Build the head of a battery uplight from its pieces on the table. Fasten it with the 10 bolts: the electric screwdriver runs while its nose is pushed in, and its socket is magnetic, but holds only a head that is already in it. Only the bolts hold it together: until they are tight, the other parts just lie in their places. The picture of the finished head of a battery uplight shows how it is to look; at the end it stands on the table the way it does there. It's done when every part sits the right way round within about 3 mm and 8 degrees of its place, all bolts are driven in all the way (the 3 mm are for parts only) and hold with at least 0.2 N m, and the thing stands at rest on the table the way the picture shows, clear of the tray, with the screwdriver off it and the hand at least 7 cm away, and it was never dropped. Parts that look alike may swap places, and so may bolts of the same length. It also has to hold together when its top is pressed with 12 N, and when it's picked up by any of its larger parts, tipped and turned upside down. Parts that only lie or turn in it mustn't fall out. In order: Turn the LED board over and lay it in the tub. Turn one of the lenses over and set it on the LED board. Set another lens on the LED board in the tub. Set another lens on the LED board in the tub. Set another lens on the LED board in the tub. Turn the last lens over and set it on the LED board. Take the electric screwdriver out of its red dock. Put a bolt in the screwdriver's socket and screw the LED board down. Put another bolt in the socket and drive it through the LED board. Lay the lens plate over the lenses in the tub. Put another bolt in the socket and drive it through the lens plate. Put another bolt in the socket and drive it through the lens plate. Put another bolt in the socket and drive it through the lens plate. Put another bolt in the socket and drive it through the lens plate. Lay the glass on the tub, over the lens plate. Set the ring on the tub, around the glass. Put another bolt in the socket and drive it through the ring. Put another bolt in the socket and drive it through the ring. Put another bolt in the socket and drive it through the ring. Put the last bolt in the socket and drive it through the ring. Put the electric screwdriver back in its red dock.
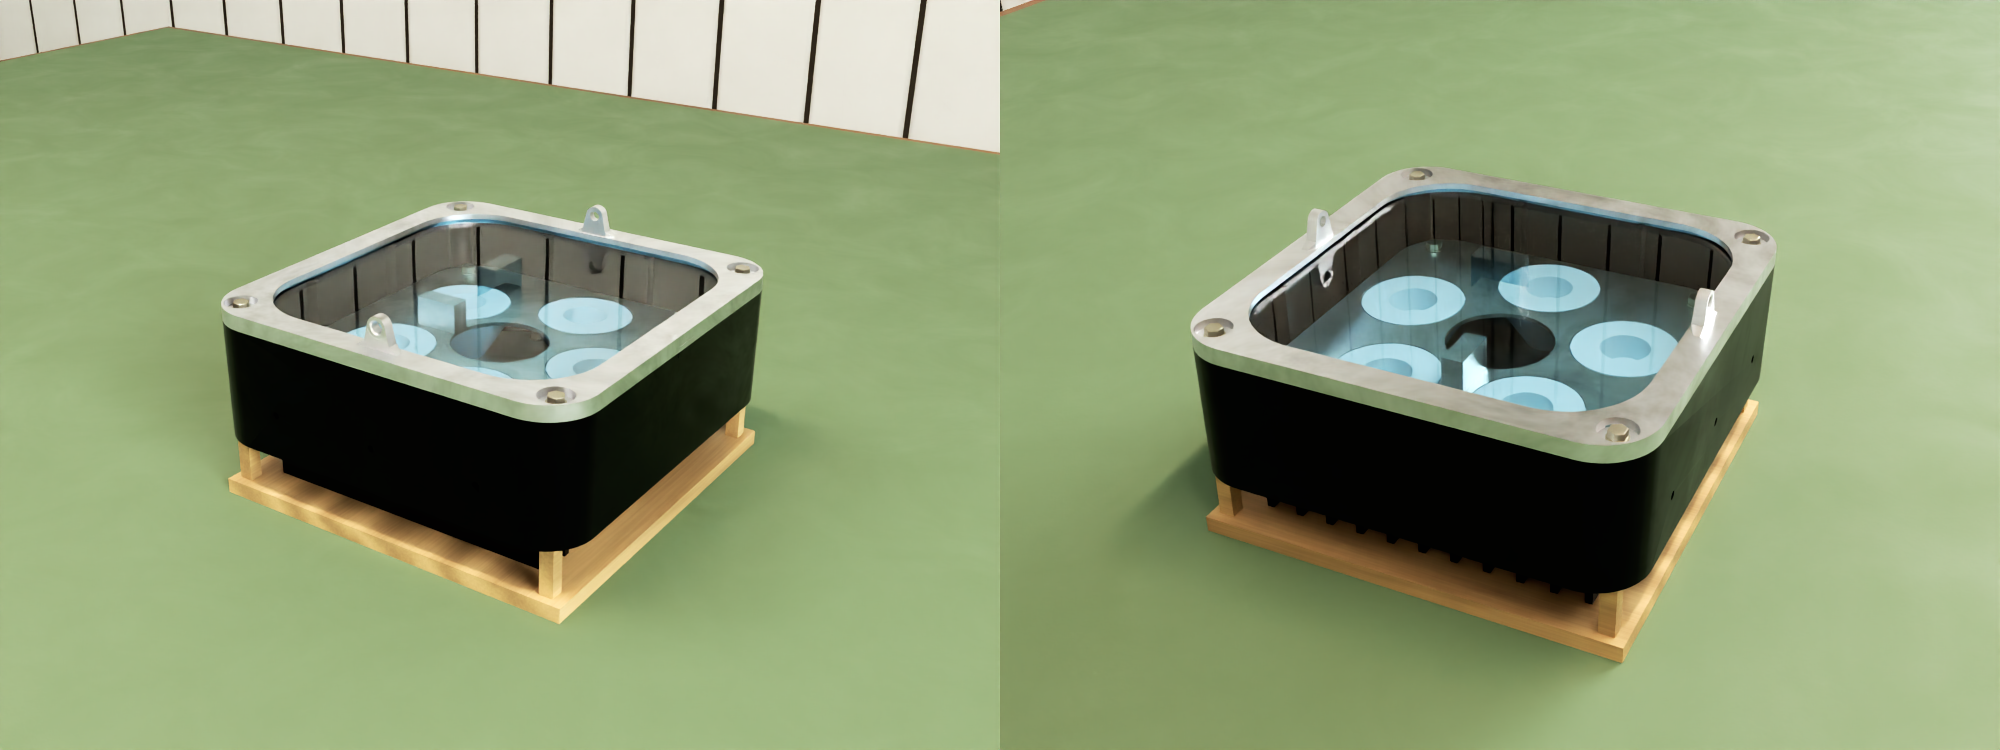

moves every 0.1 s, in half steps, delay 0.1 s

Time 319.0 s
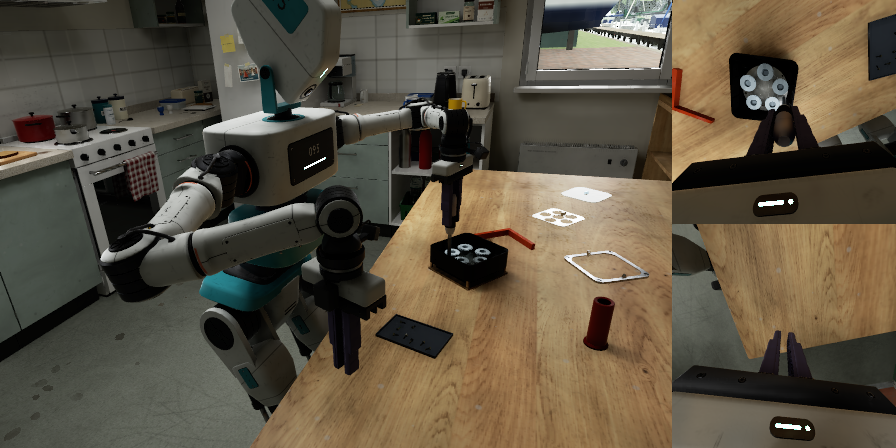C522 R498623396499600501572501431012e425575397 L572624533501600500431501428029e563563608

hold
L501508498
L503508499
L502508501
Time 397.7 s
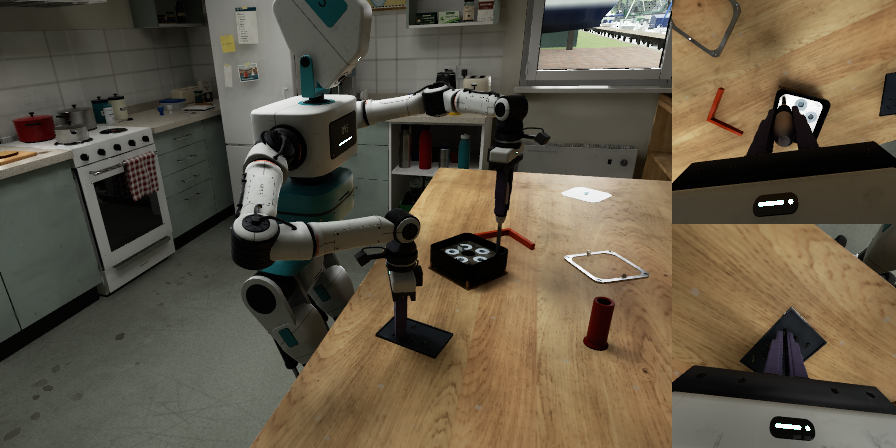C522 R529660466500600499503501600005e459587439 L605617532500600500440500420029e575552602

L500504500
L500506500
L500508500
hold
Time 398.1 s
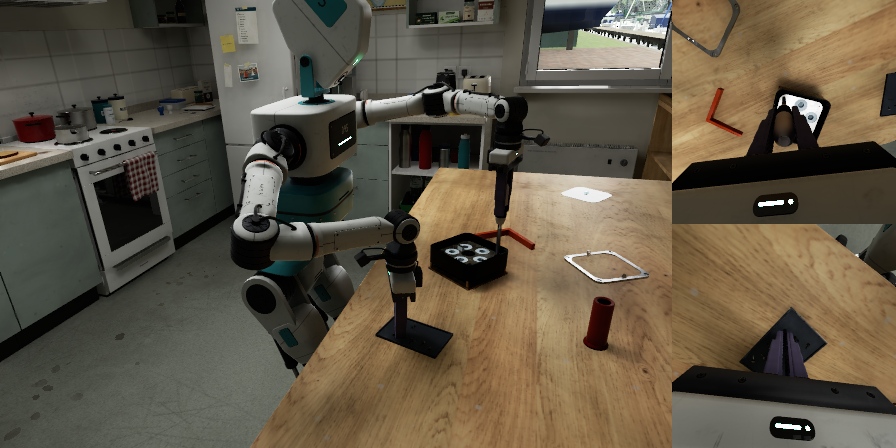C522 R529660466500600499503501600005e459587439 L605618532500600500440500420029e575552602

hold
hold
hold
L502506501
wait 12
L500508500
hold
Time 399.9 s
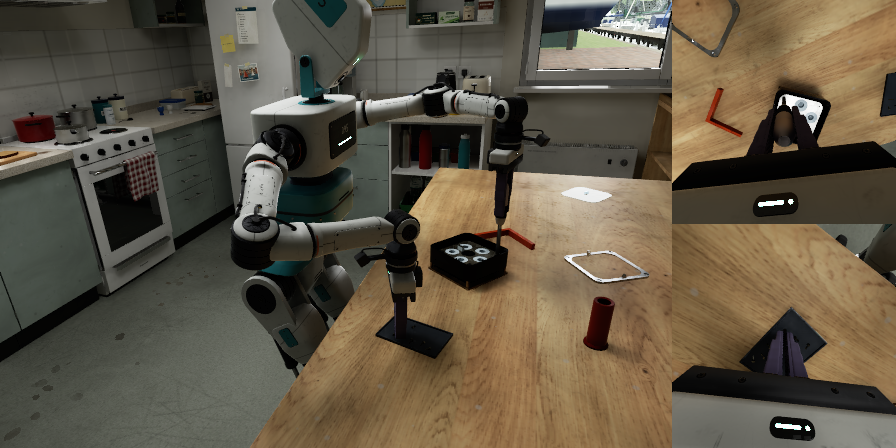C522 R529660466500600499503501600005e459587439 L605618532500600500440500420029e575552602

L500508500
L500510500
L502510501
hold
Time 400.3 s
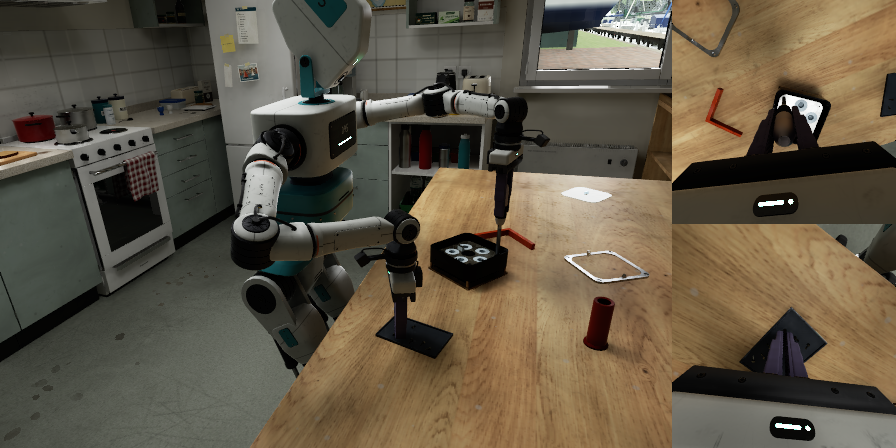C522 R529660466500600499503501600005e459587439 L605618532500600500440500420029e575553602

L501508503
hold
L501510503
hold
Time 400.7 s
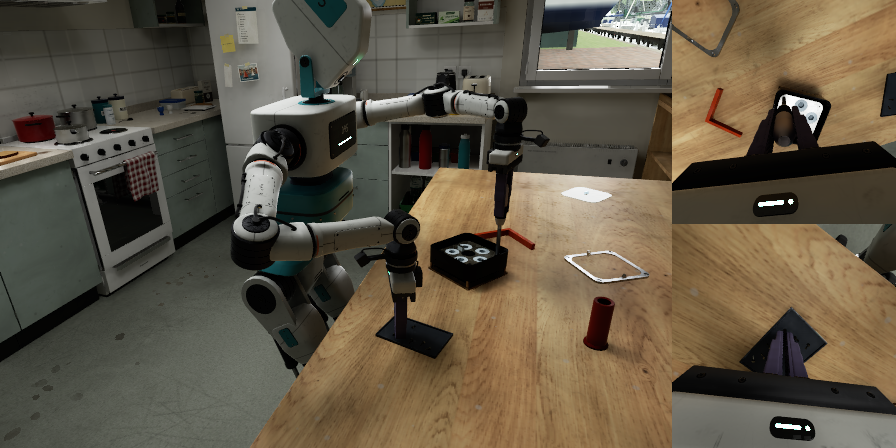C522 R529660466500600499503501600005e459587439 L605618533500600499440499420029e576553603

L500510500
hold
hold
hold
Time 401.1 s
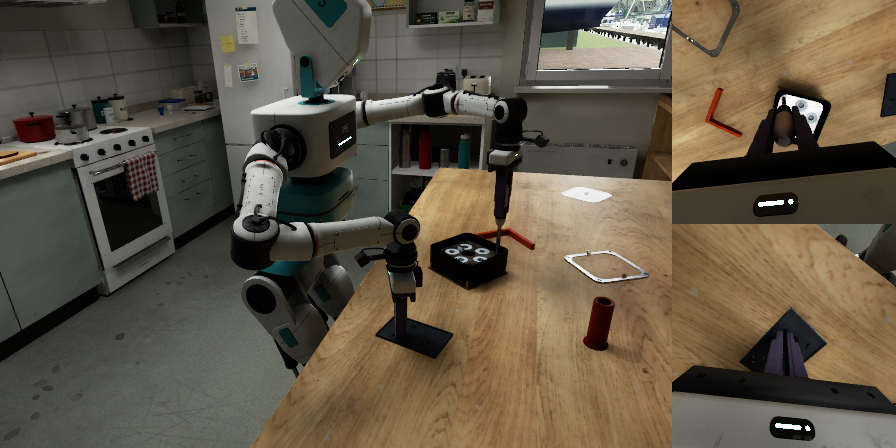C522 R529660466500600499503501600005e459587439 L605618533500600499440500420029e576553602

hold
hold
hold
hold
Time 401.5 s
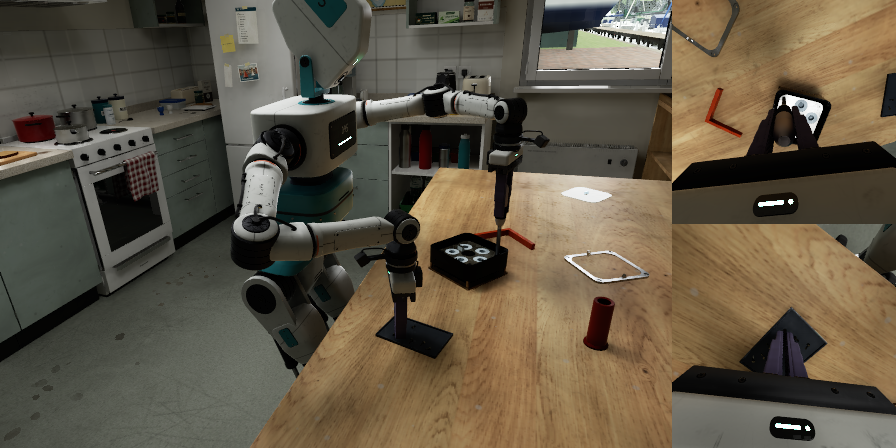C522 R529660466500600499503501600005e459587439 L605618533500600499440500420029e576553602

hold
hold
hold
hold
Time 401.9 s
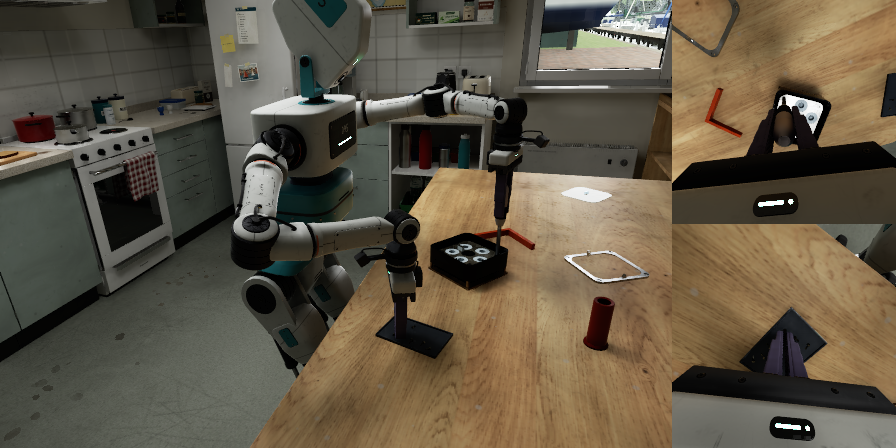C522 R529660466500600499503501600005e459587439 L605618533500600499440500420029e576553602

L500510500
hold
hold
hold
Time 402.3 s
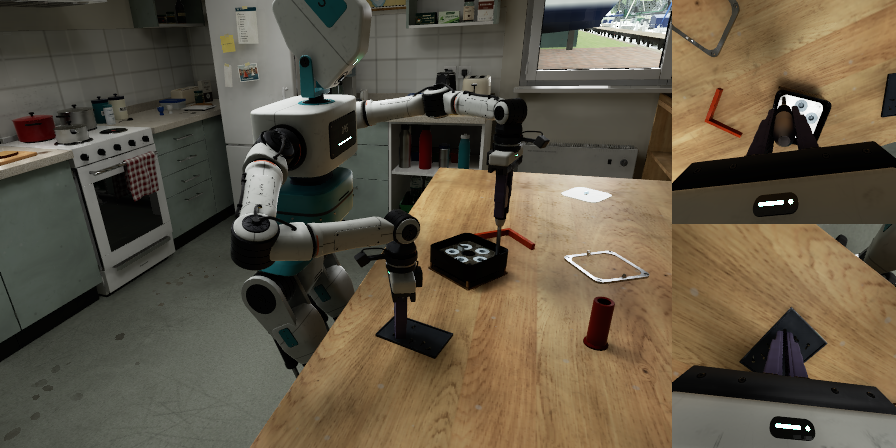C522 R529660466500600499503501600005e459587439 L605619532500600499440500420029e575553602

L500510500
Le498498499
hold
hold
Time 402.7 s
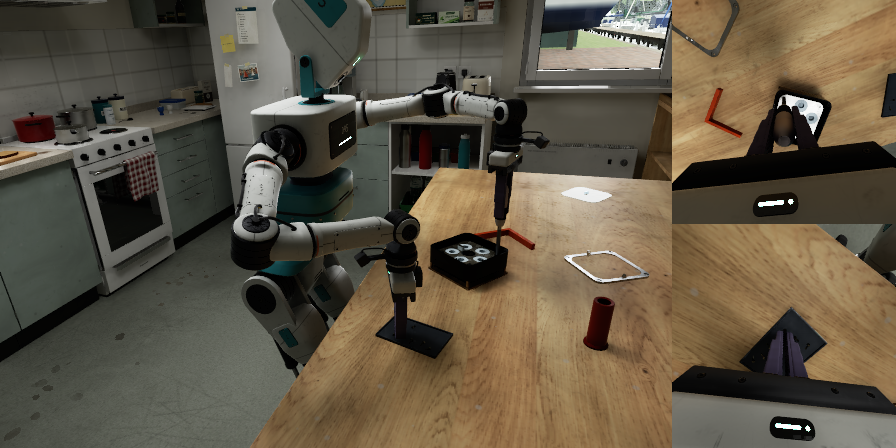C522 R529660466500600499503501600005e459587439 L605619532500600499440500420029e575552602

hold
hold
hold
L500510500
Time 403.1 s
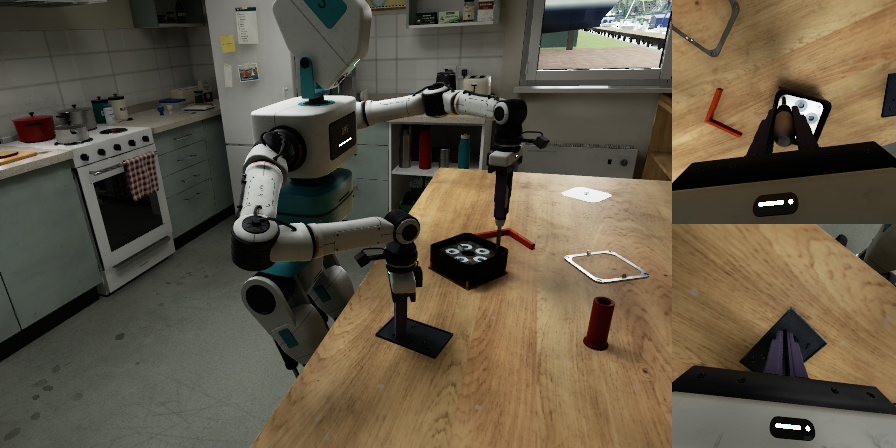C522 R529660466500600499503501600005e459587439 L605619532500600500440500420029e575552602

hold
hold
L500508500
hold
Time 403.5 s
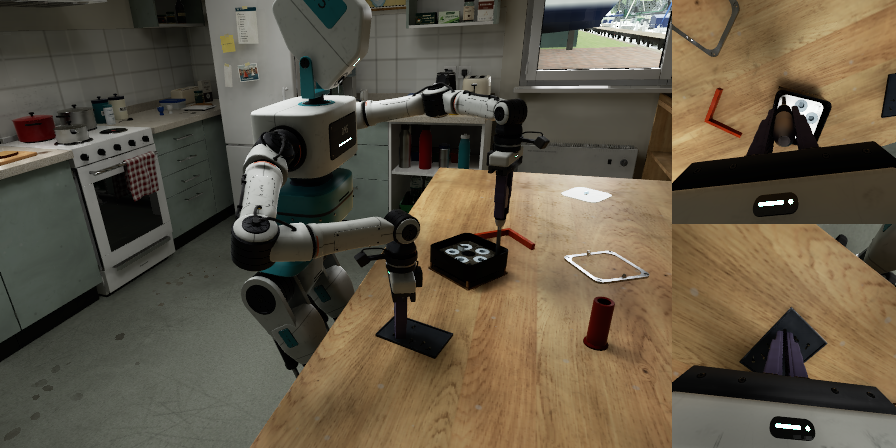C522 R529660466500600499503501600005e459587439 L605619532500600500440500420029e575552602

hold
hold
hold
hold
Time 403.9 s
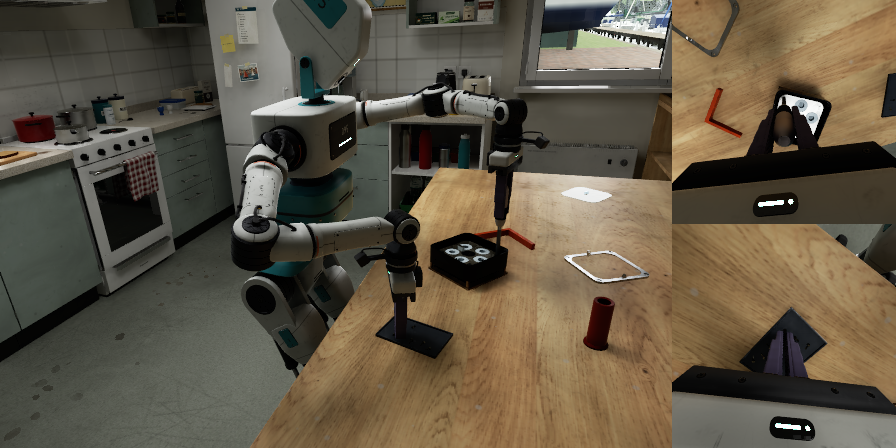C522 R529660466500600499503501600005e459587439 L605619532500600500440500420029e575552602

hold
hold
hold
hold
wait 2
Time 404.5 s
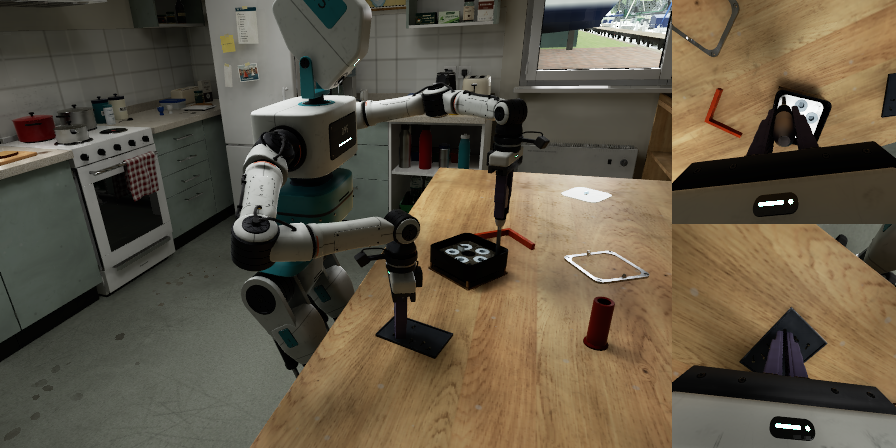C522 R529660466500600499503501600005e459587439 L605619532500600500440500420029e575552602

R500502500500500500495
L500504500
R500500500 L500500500
R500494500 L500496500
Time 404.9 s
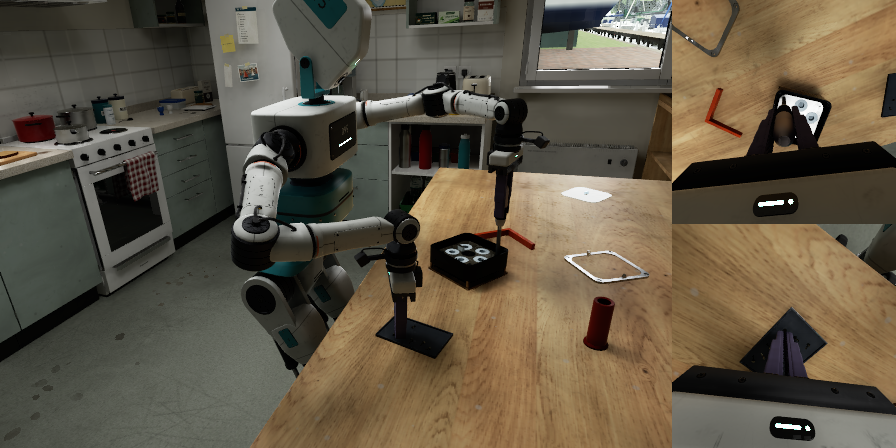C522 R529660466500600499503501600002e459587439 L605618532500600500440500420029e575552602

R503486504503504499500 L500486500
R504476509504510497500e497484496 L500468500
R507468520510520494500 L495450497
R513466530518532492500 L487446495
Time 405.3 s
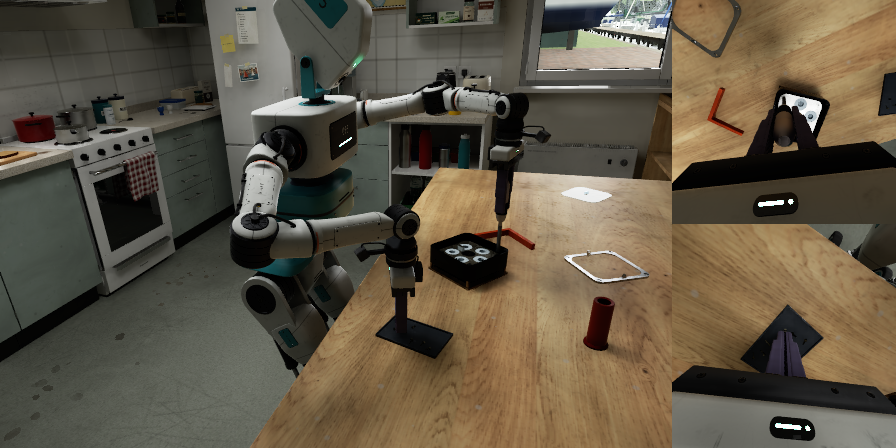C522 R530655468502600503511497599002e458584439 L605613532500600500440500420029e574549602

R519468540526544489500 L478444495
R525470550534554487500 L465446490
R529472556541560488500 L449454484
R531472556543560491500 L439462478e488472493
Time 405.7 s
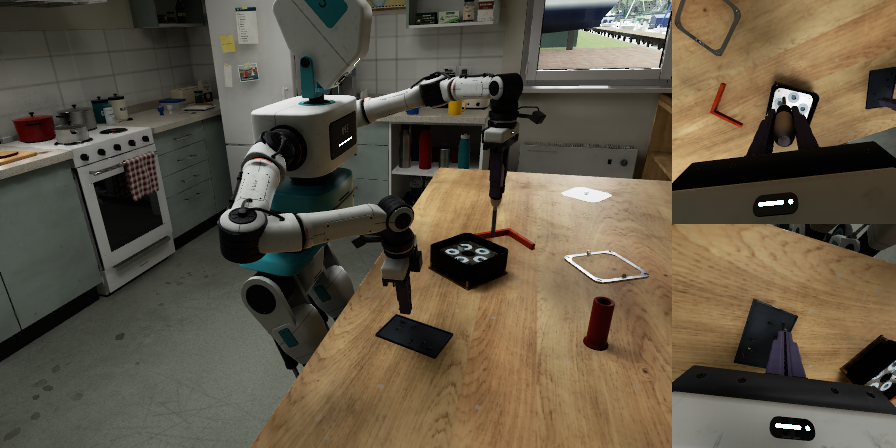C522 R535648478516596523547472584002e452582438 L598601530500600500440500420029e573544601

R531470556548558496500 L435466477
R531468556550558500500 L436466479
R529466556551556502500 L435468481
R528466558554552506500 L433470482
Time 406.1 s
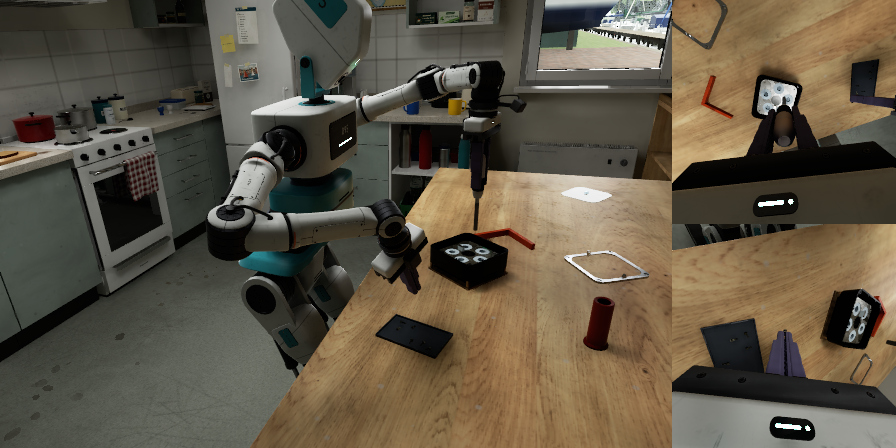C522 R542641490532583546575448541002e448581438 L583594525500600500440500420029e570538599

R527466555556548510500 L433468482
R526466553560546512500 L433468480e481474485
R526466553560544514500 L433470480
R525464554561538517500 L438472480
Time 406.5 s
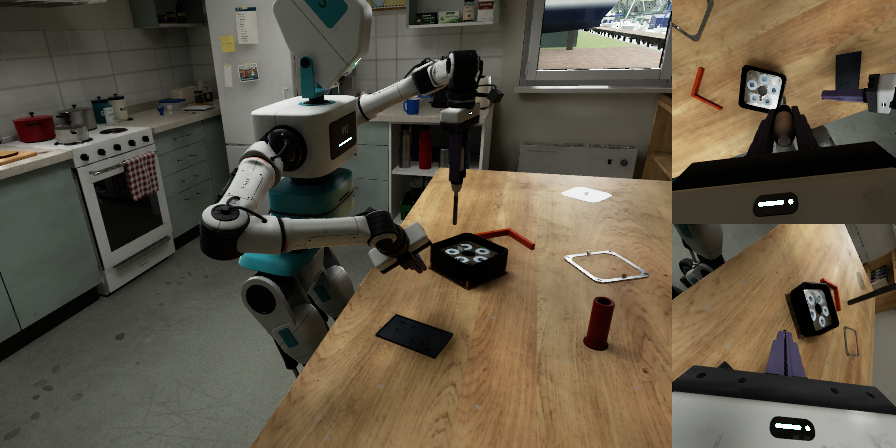C522 R548634501545562564586450487002e445581439 L568588521500600500440500420029e566533595

R526462557565534519500 L449478484
R527462555566530522500 L463486489
R525464550561526522500 L477492492
R522468544554520518500 L488498496
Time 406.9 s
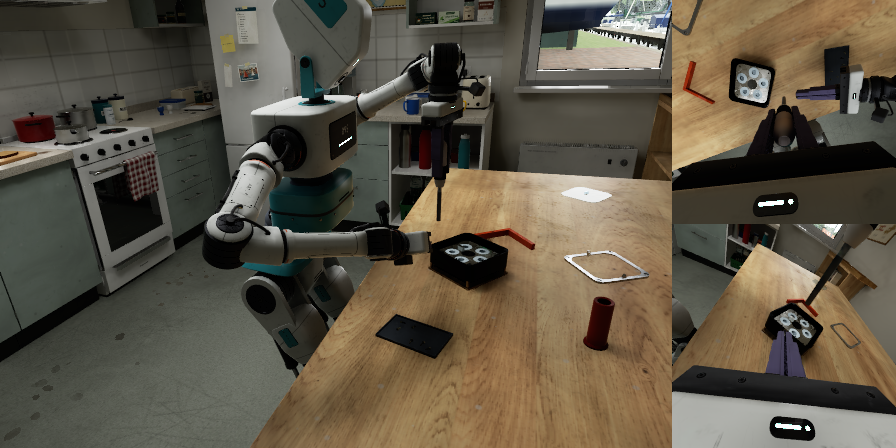C522 R553627513554536576584480450002e446588440 L560584518500600500440500420029e563531592

R516476534543514514500
R513484523528508511500
R506492514515504506500
R502498505506502501500
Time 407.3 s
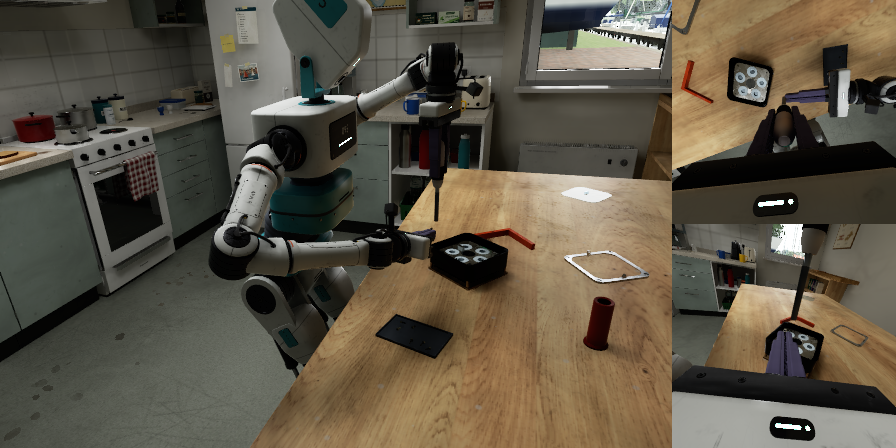C522 R556623518558522579581500441002e448593442 L559585518500600500440500420029e563531592

hold
hold
hold
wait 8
L497504501
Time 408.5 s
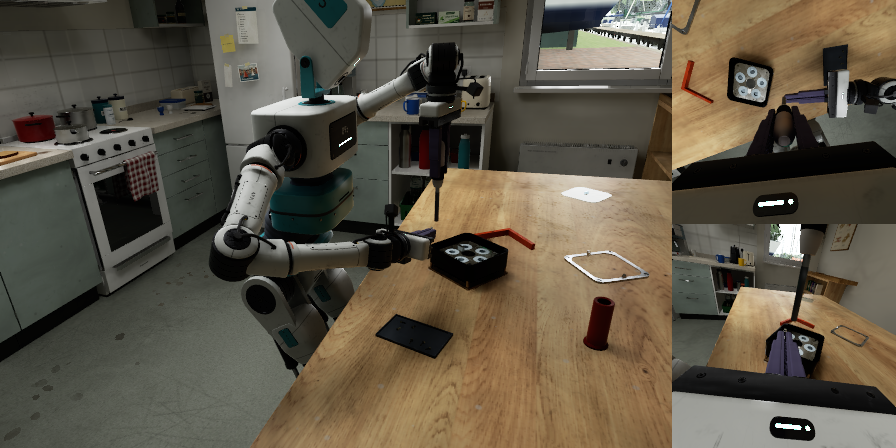C522 R556623518558521579581501441002e447594442 L559585518500600500440500420029e563531592

L491512504
L487518507
L487518507
L493516505
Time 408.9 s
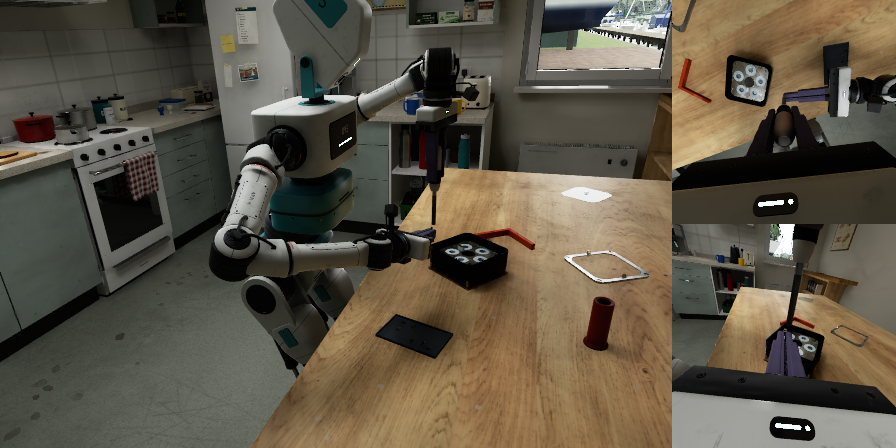C522 R556623518558521579581501441002e447594442 L557588519500600500440500420029e565532593

R500498500 L498510504
L500504500e501496503
L500504500
L500504500500518500500
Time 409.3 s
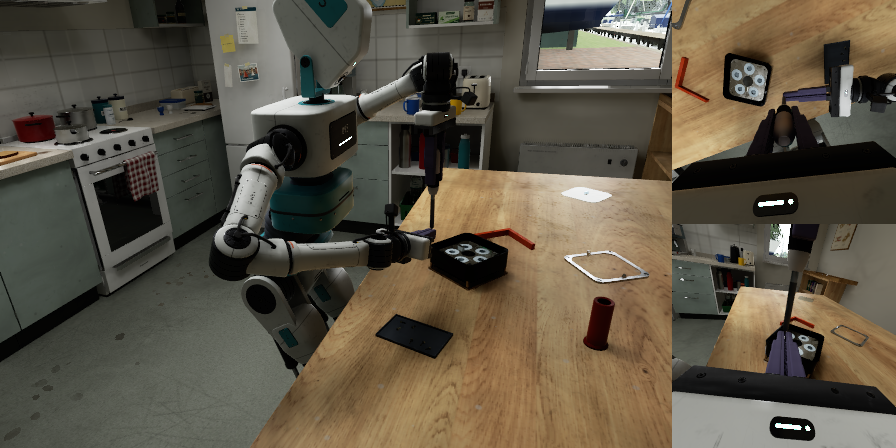C522 R556623518558522579581501441002e447593442 L557590519500600500440499420029e565532594

L500504500500552500500
L499504502500574500500
L499504502500582500500e504512497
L500504500500584500500
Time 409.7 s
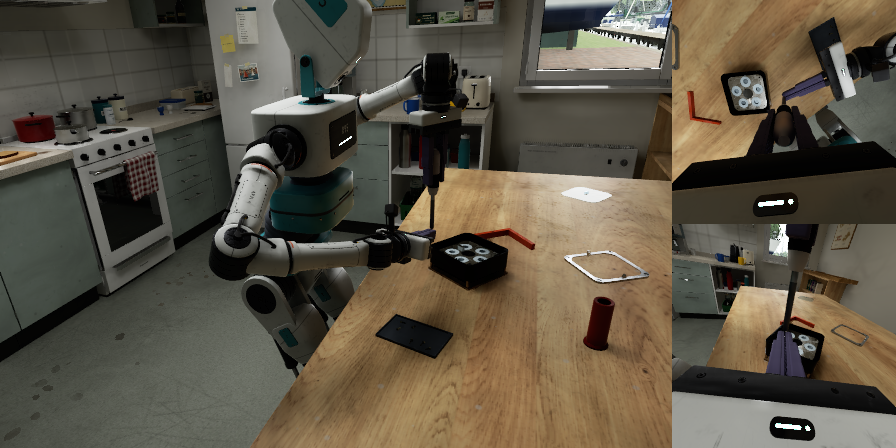C522 R556624518558522579581501441001e447593442 L556590519500600499410499457029e566535594

L500502500501584498500
L500504500501584498500
L499504502502582501500e504512497
L499506502502564501500
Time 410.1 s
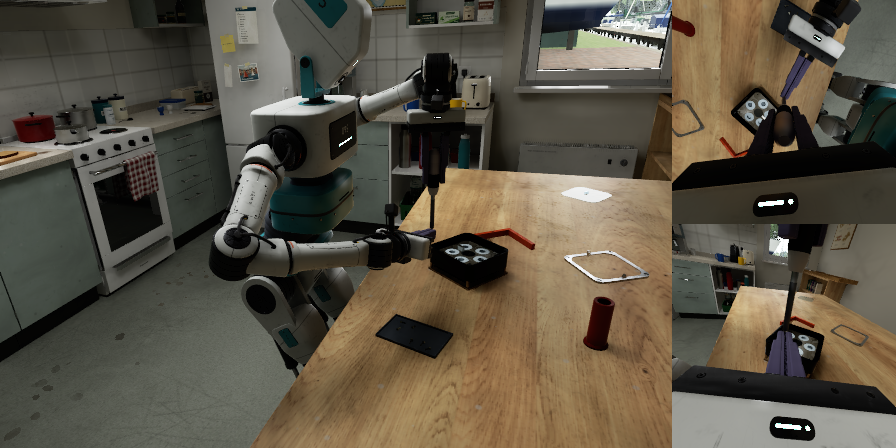C522 R556624518558522579581501441001e447593442 L556590519500600500402500518029e567538593

L500510500501532498500
R500498500504500497500 L500514500
R501496503510498494500 L500514500
R503494504515498490500 L502514501
